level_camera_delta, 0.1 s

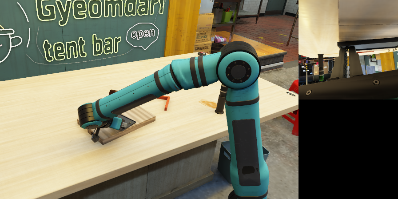R -71 677 1016, 50 57 65, -83 12 54, 6. Base. Camera 725, 3 47 88, 100 -7 0

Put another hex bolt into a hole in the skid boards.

R497487501498492506494 B500500500
